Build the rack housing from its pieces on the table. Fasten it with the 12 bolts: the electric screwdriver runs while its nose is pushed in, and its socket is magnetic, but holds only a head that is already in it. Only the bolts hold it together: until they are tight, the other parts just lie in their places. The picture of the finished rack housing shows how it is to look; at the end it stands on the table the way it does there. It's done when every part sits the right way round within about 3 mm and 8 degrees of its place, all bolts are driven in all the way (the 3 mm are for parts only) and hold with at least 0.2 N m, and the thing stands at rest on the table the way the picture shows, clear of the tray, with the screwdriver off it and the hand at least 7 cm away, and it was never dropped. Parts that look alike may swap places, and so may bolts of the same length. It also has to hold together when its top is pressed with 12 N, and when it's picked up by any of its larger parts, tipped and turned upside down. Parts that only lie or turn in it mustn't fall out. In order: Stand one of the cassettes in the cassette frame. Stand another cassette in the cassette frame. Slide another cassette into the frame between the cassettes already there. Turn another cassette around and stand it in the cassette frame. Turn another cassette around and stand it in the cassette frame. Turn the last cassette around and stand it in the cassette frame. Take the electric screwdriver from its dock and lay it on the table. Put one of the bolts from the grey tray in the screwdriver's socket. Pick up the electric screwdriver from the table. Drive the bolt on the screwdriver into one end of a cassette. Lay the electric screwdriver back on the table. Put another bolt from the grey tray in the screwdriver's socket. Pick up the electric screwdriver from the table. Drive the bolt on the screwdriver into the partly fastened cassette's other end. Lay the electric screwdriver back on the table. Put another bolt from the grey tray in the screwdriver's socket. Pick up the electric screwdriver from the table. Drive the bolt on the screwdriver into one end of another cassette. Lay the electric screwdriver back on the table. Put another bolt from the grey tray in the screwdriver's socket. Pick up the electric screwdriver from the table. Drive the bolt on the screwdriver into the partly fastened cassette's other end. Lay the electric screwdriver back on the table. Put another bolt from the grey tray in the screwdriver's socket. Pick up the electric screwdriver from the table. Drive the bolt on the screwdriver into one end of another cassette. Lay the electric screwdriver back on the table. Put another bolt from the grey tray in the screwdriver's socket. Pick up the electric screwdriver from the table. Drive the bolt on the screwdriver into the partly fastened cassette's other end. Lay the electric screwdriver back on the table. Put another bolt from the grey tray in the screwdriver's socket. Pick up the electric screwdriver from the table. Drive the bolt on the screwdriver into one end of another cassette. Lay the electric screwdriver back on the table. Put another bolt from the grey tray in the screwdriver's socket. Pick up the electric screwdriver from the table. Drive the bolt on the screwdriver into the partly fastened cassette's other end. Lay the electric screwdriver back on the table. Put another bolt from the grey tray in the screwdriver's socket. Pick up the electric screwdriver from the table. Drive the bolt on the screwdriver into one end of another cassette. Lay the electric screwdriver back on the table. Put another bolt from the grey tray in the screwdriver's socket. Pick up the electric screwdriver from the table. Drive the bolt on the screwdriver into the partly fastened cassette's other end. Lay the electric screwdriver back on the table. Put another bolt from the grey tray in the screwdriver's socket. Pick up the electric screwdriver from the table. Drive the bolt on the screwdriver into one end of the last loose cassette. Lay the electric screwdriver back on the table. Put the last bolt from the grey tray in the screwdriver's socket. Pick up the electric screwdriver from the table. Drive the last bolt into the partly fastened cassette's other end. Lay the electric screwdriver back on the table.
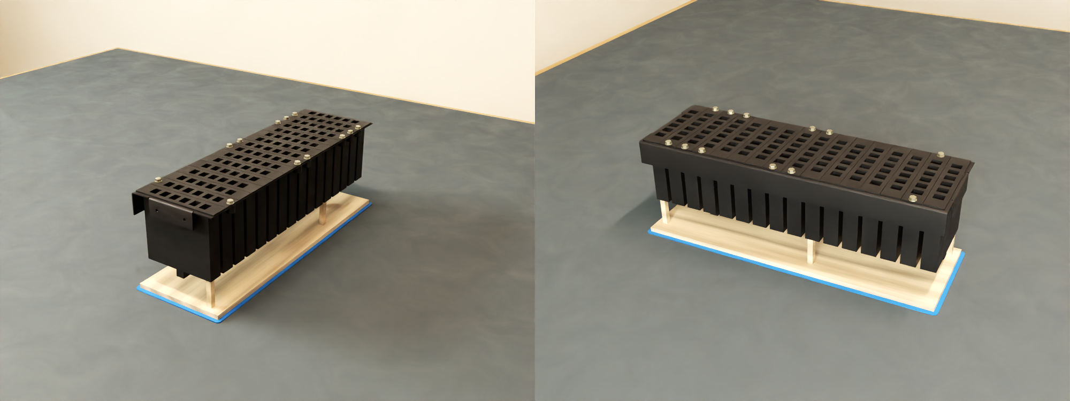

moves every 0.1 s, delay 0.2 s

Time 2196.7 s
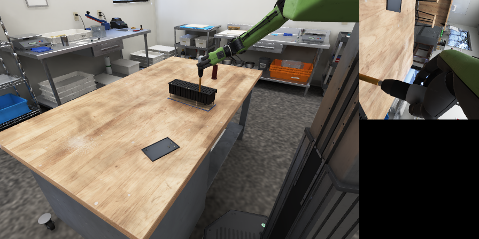C533 R529585521426546550445502417026t513525624i524567625m505565625r490543556e612510480

hold
Rt511537485
hold
hold
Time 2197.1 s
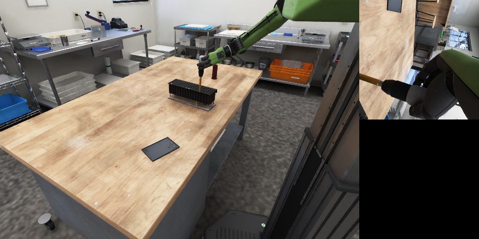C533 R529585521426546550445502416025t512524625i524565625m505563625r490543556e612510480

hold
hold
R502502500
R502500500499499500500t511537485i497484495
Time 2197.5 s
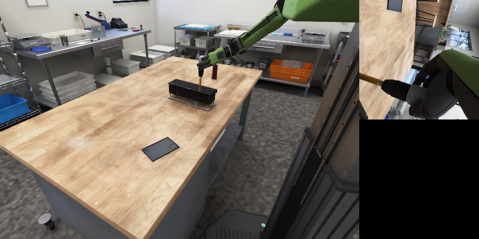C533 R529585521426545550445502417025t512524625i524566625m505563625r490543556e612511480

R502498500499498500500
R502497500499498499500
R501497500498498499500m501489496
R501497499t511537484
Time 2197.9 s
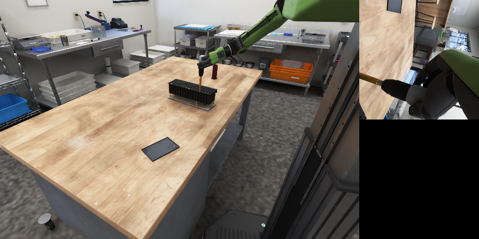C533 R529584521425545549446502416025t513524625i523566625m505563625r490543556e612510480

R501496499499498500500
R501494499499498500500i498483494
R500493498499498500500i498482494m499488495
R500492497499497500500t506537485
